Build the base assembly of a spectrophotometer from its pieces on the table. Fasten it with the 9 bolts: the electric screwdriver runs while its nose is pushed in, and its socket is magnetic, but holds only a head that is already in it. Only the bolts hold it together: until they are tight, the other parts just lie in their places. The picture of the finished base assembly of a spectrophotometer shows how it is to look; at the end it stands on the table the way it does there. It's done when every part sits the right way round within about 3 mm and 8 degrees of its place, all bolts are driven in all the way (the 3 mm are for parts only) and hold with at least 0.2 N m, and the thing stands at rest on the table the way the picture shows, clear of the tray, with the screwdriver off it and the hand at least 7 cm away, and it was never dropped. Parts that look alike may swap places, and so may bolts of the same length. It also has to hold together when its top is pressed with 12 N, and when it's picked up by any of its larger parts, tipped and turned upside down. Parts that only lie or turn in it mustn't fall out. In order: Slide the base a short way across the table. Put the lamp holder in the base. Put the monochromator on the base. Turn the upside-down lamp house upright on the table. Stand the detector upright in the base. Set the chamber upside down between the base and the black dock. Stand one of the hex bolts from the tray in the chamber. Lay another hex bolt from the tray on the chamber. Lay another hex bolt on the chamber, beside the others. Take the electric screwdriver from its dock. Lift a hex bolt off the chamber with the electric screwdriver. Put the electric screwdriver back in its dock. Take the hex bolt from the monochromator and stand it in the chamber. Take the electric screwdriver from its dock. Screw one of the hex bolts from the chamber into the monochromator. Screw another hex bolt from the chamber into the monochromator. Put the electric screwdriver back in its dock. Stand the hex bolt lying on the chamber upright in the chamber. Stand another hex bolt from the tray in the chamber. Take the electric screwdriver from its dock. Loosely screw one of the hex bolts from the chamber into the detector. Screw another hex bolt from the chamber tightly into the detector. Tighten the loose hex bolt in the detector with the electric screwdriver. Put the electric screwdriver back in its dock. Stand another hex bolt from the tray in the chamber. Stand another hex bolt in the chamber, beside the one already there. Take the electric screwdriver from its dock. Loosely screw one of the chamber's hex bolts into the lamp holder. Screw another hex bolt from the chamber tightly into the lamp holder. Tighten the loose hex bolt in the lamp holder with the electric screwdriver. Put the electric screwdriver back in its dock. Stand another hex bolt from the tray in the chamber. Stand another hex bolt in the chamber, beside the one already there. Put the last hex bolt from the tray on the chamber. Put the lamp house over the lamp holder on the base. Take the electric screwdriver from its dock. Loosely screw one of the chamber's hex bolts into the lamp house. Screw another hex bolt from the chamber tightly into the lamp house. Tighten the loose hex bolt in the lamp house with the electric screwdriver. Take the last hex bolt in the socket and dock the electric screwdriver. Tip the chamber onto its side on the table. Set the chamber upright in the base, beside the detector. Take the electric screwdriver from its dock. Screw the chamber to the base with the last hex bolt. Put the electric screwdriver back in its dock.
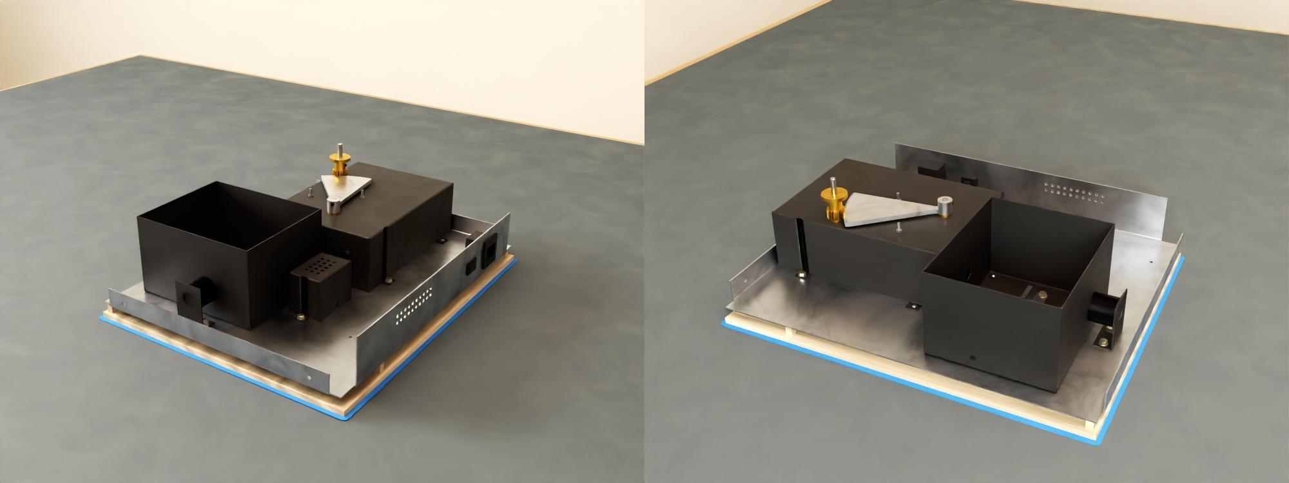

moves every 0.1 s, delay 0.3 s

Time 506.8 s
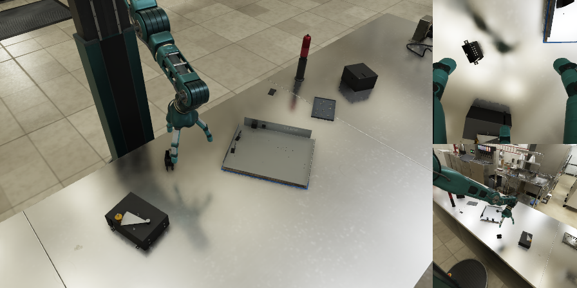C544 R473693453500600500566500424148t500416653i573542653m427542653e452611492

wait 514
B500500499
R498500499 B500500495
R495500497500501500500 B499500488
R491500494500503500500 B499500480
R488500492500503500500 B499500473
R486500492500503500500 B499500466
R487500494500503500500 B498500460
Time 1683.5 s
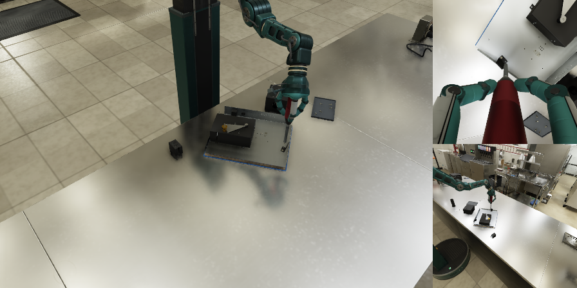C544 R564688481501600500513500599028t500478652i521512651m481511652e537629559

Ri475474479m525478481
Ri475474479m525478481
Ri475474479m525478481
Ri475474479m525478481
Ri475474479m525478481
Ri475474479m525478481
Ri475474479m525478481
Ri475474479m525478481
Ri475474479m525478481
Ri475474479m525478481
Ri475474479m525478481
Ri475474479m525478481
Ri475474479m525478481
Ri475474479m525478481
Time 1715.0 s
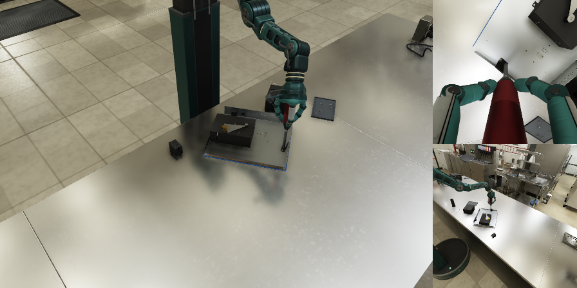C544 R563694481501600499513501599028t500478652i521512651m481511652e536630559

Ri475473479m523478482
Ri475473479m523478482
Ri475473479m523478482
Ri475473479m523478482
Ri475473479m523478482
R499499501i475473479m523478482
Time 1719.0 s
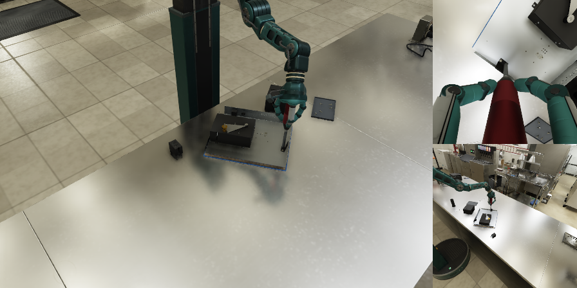C544 R564695482501600499513501599028t500478652i521512651m481511652e537630559

Ri475473479m523478482
Rt501526485i475473479m523478482
Rt501526485i475473479m523478482
Ri475473479m523478482
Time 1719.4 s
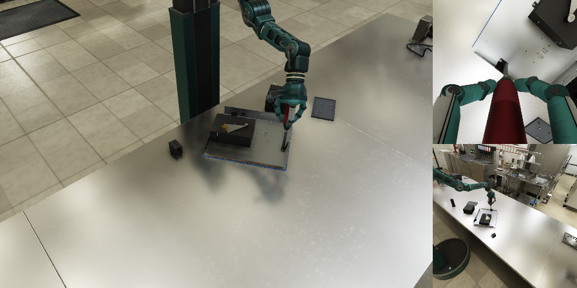C544 R564695482500600499513501599028t500478652i521512651m481511652e537630559

Ri475473479m523478482
Ri475473479m523478482
Ri475473479m523478482
Rt501526486i475473479m523478482
R499498500t501526486i475473479m523478482
R499497500i475473479m523478482
R499497500t501526485i475473479m523478482
Rt501527485i475473479m523478482
Rt501527485i475473479m523478482
Rt501526485i475473479m523478482
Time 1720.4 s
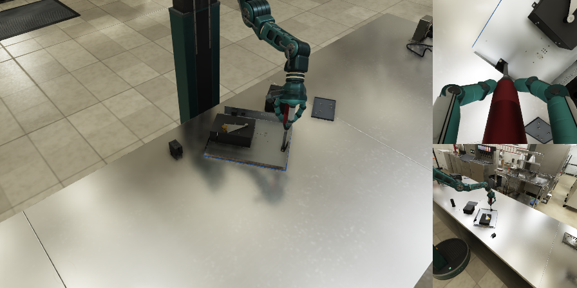C544 R563695482501600499513501599028t500478652i521512651m481511652e537630559

Rt501526486i475473479m523478482
Ri475473479m523478482
Rt501527485i475473479m523478482
Rt501527485i475473479m523478482
R500499500t501526485i475473479m523478482
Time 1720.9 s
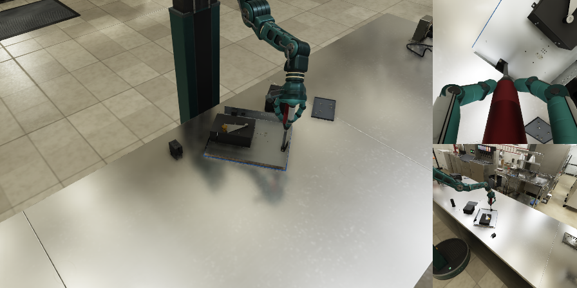C544 R563694482501600499513501599028t500478652i521512651m481511652e537630559

R500501500t501526486i475473479m523478482
R500501500t501526485i475473479m523478482
Rt501526486i475473479m523478482
Rt501526485i475473479m523478482
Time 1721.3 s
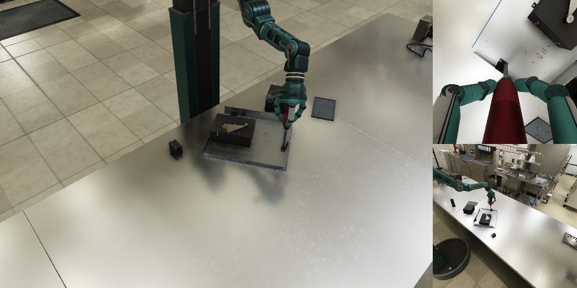C544 R563695482501600499513501599028t500478652i521512651m481511652e537630559

Rt501526485i475473479m523478482
Rt501526485i475473479m523478482
Rt501526485i475473479m523478482
Rt501526485i475473479m523478482
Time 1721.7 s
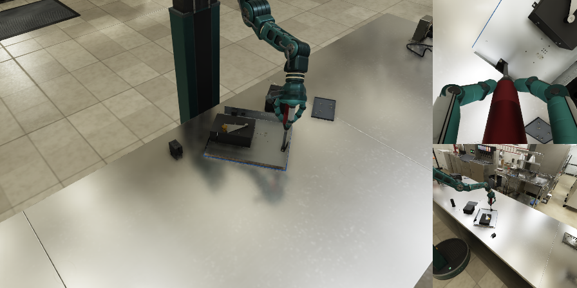C544 R563695482501600499513501599028t500478652i521512651m481511652e537630559

Ri475473479m523478482
Ri475473479m523478482
Ri475473479m523478482
R500499500t501526486i475473479m523478482
R500497500t501526486i475473479m523478482
Rt501526486i475473479m523478482
R501497500t501527485i475473479m523478482
Rt501527485i475473479m523478482
Rt501526485i475473479m523478482
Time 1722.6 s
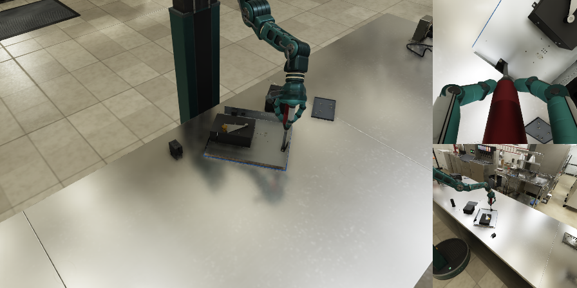C544 R563695482501600499513501599028t500478652i521512651m481511652e537630559

Rt501526486i475473479m523478482
Rt501526486i475473479m523478482
Rt501526485i475473479m523478482
Rt501527485i475473479m523478482
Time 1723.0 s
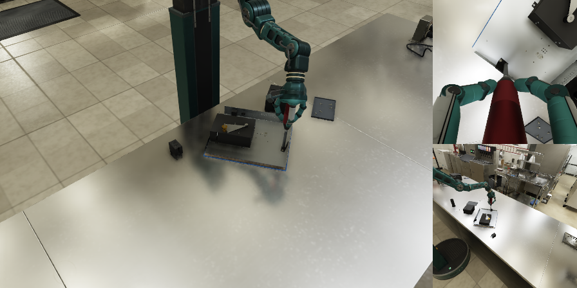C544 R564694482501600499513501599028t500478652i521512651m481511652e537630559

R500499501t501527485i475473479m523478482
R500501502t501526486i475473479m523478482
R500502502t501526486i475473479m523478482
R500501500t501526486i475473479m523478482
Rt501526486i475473479m523478482
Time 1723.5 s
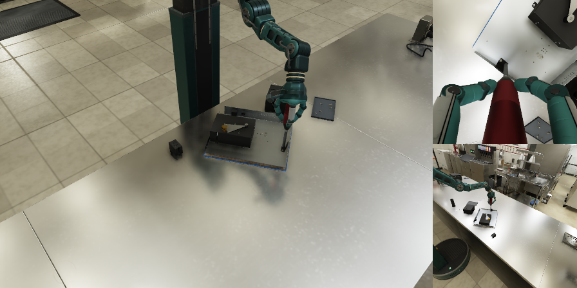C544 R564694482501600499513501599028t500478652i521512651m481511652e537630559

Rt501526486i475473479m523478482
Rt501526486i475473479m523478482
Rt501526486i475473479m523478482
Rt501526486i475473479m523478482
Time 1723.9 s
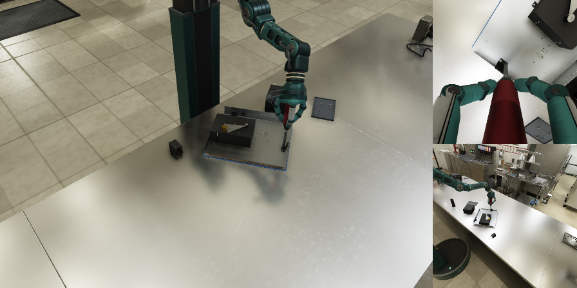C544 R564695482501600499513501599028t500478652i521512651m481511652e537630559

Rt501526486i475473479m523478482
Rt501526486i475473479m523478482
Rt501526486i475473479m523478482
R499500500t501526486i475473479m523478482
R499499500t501526486i475473479m523478482
R499498500t501526486i475473479m523478482
R499497500t501526486i475473479m523478482
